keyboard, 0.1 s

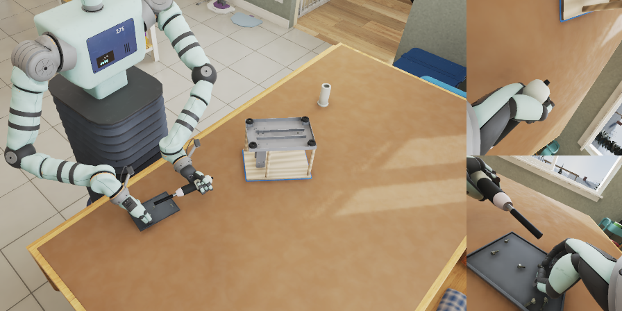R -271 1132 806, 31 92 22, 62 -1 -79, 2, tips 15 29 90, 15 50 91, 6 37 62. L -75 1038 845, 50 -29 -82, -28 -95 16, 0, tips 31 -54 86, 16 -29 63, 4 -27 61. Base. Camera 1892, 1 72 69, 100 -1 0

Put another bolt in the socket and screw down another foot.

R> x2
